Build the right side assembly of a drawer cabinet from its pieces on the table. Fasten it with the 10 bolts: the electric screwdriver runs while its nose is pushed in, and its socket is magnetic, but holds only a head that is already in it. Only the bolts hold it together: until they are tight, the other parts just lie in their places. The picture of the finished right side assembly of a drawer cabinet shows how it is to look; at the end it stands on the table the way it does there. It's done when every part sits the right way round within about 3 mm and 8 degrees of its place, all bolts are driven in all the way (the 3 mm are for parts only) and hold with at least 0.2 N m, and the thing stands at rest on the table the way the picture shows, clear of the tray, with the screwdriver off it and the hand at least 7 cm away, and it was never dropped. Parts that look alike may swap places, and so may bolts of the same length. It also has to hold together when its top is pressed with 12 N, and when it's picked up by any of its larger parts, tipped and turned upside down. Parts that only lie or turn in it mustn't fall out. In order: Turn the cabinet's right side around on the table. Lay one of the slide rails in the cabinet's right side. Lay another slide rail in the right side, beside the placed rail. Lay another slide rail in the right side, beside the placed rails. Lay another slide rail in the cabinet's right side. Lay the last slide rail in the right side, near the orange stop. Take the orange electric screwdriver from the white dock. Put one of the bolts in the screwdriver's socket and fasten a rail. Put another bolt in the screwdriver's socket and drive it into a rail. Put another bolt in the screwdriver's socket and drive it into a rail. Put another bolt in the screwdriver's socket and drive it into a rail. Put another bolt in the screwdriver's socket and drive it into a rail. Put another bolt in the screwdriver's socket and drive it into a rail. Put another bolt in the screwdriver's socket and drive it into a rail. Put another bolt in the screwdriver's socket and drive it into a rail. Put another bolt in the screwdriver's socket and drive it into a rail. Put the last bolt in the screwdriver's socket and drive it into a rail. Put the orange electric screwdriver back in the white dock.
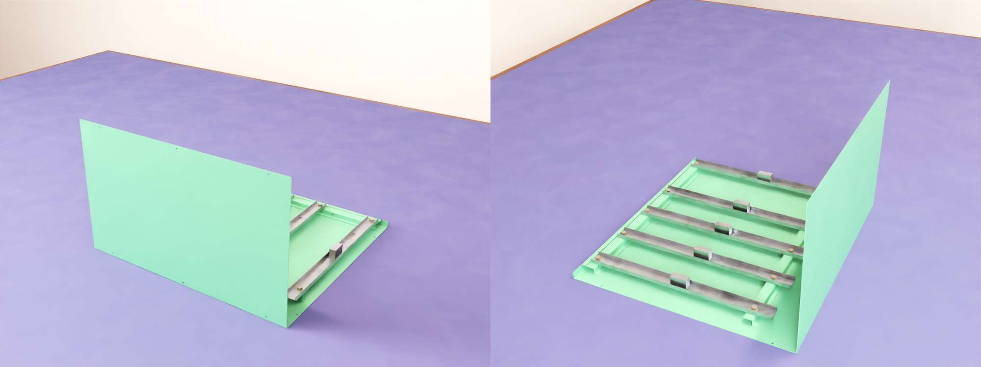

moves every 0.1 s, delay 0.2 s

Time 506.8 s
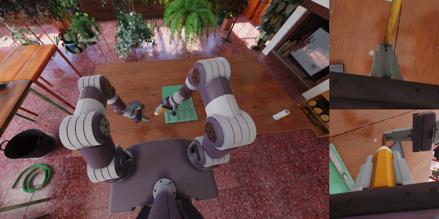C560 R489665341436577494424436491033e533559313 L466692338556583506512500401002e437577315

R497502498
R497502498 L502498500501500499500
hold
hold
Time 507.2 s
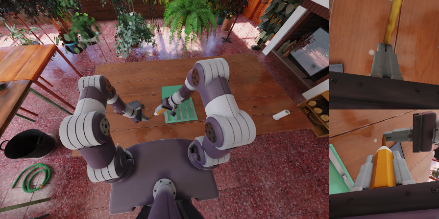C560 R488666341436577494424436491032e533560314 L466692338555583507512500401001e437578315

hold
R500499498
R501498498
R501497498
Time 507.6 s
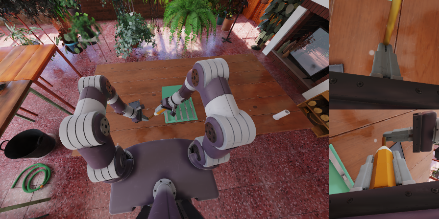C560 R488666341436577494424436491033e533560314 L466692338556583507512500401001e437578315

L501498499
hold
R500499499
hold
hold
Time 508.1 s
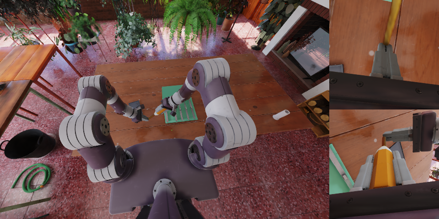C560 R488665341436577494424436491033e533559313 L466692338556583507512500401001e437577315

hold
hold
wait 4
L501500499500500500514
L501500499500500500509
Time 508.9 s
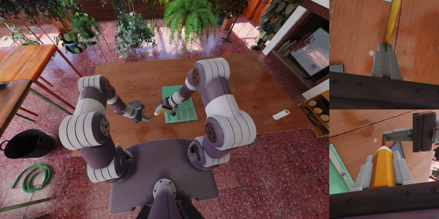C560 R488665341436577494424436491033e533559313 L466692338556583507512500401002e437577315

hold
L500499499
R503497499 L498500500
R511492500500500499500 L492506502502503501500
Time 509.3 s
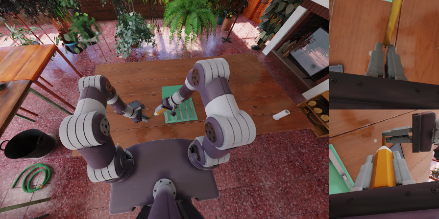C560 R488665341436577493424436491033e533560314 L466692338556583507512500401010e437578315

R522489502500500498500 L487511505505508503540
R535492506501500494500 L483510511509516508540
R547497508501500490500 L481505518513523512540
R554500510502500486500 L480502524514530516520
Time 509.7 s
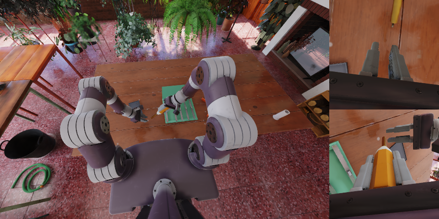C560 R497663342439579494421439490033e537556312 L462696341553585506500507400050e435580317

R556502509502500483500 L480500527514533519500
R556502509502500481500 L480499527511534521500
R557501507502501480500 L480498526509534521500
R557502505503501479500 L480498526507536520500
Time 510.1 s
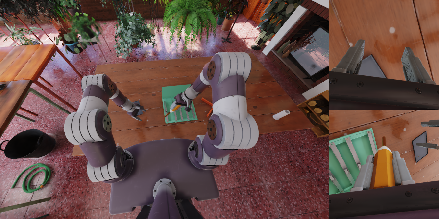C560 R523664347462592496408461489032e544552311 L452696353528596502445518418070e439579320

R556503503503500480500 L479498527505538519500
R556503502502500481500 L479498528503539516500
R555503501502500483500 L480497529502539513500
R547504501501500487500 L482497529501538507500
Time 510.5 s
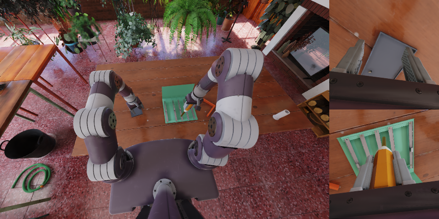C560 R544665348485599500402485488032e548550310 L444696363507600500411506455070e443580325

R536505500501500490500 L484497526501535503500
R522507500 L487497520501528501500
R510507499 L491497514501521500500
R504504499500500499500 L496498507500511500500
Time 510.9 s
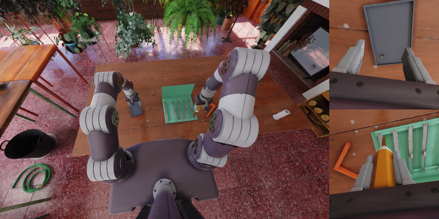C560 R559668349499600501401499488033e552551312 L437695374501600500400501504070e441585329

hold
hold
hold
hold
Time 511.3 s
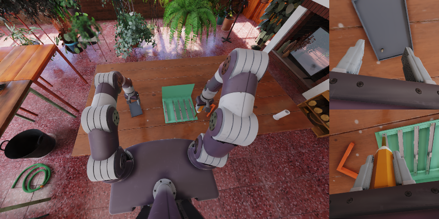C560 R561670349499600501401499488033e553552313 L436695377501600499401501514070e441586329

hold
hold
hold
hold
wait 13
